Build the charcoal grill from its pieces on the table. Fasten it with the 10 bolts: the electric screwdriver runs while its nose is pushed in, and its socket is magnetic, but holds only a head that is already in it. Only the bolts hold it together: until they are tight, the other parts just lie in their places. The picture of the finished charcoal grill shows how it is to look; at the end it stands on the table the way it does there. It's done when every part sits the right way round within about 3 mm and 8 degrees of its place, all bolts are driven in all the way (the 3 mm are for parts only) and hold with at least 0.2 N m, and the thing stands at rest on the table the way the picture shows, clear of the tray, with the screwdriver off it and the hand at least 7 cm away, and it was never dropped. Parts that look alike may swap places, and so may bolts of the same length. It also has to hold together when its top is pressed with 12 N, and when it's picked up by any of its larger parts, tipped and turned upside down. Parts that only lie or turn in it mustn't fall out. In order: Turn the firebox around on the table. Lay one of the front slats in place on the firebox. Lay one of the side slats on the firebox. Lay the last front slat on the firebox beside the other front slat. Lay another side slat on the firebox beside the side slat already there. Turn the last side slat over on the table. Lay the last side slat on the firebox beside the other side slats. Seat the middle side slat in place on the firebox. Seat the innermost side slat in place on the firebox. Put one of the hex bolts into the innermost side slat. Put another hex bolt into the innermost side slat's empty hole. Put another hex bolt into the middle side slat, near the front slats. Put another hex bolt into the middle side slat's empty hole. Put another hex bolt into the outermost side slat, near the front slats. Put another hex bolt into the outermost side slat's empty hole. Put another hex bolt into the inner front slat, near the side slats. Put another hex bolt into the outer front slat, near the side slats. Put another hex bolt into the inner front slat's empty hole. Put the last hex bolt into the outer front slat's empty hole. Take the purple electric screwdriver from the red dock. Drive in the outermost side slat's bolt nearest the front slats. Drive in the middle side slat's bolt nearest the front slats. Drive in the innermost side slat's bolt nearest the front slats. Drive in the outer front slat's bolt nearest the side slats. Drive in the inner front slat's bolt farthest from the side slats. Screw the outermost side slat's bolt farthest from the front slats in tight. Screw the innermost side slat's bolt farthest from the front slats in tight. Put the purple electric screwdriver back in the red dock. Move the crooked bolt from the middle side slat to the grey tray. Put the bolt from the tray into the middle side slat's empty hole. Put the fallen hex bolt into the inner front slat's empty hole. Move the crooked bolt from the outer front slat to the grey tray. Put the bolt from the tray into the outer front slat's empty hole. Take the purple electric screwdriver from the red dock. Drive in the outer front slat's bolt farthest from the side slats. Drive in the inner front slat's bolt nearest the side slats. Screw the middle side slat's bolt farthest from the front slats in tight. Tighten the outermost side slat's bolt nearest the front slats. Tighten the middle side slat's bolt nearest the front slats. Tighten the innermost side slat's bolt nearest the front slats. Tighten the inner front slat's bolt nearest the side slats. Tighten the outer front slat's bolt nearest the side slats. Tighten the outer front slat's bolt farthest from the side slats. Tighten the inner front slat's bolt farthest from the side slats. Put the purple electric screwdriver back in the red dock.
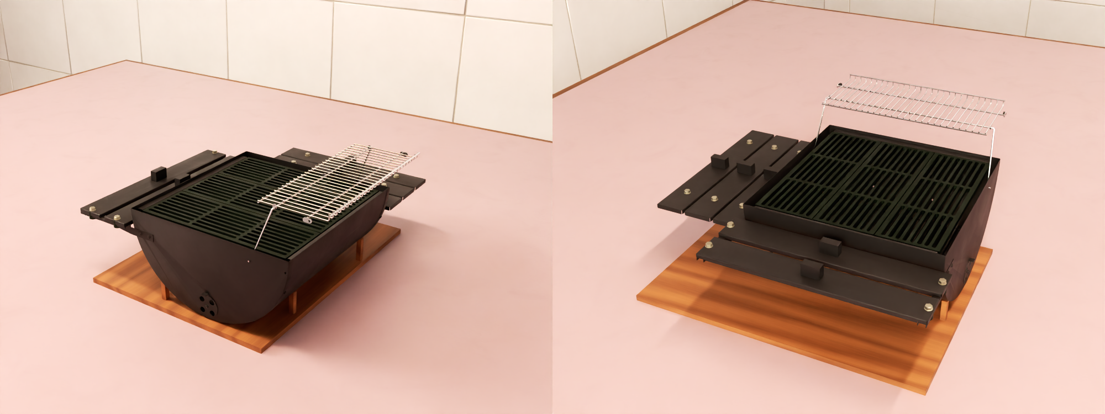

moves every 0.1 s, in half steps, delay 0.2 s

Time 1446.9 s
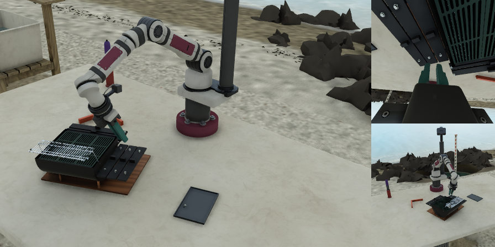C529 R453681542529590534421502562013

R541502466501428511500
R539500465504428511500
R541500464504426511500
R540500461502426510500
R540502461504428508500
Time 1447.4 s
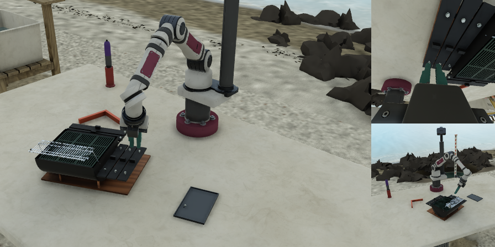C529 R465681533487589543401490490010

R542502459505428509503
R542500459505426509500
R543500458506426508500
R544500456506428508500
R546500455507428511497
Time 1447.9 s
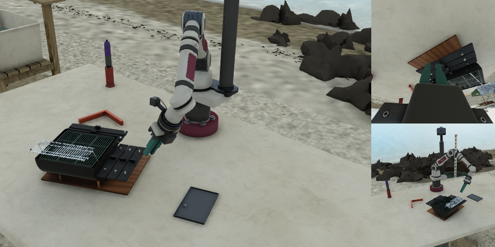C529 R476681522454585526431485429012

R544500453507428511500
R547500453508428512500
R547502453508426512500
R547504453508426512500
R548510454510428513500
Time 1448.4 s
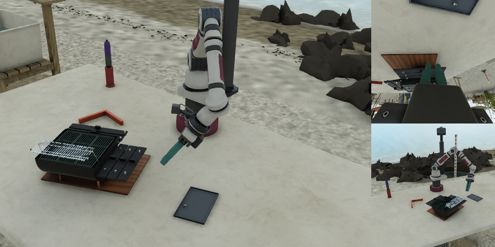C529 R488681510437578495492487401009

R550520456510428513500
R550534458507432514500
R545548465505440512500
R535562474506454508500
R518570484505472504500
